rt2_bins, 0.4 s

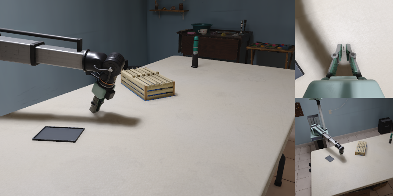R 632 349 19, -50 0 -87, 0 100 0, 12. Base. Camera 1403 -390 449, -53 77 -35, 82 57 -1

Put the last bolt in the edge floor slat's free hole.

0 128 128 133 128 128 128 255 128 128 128
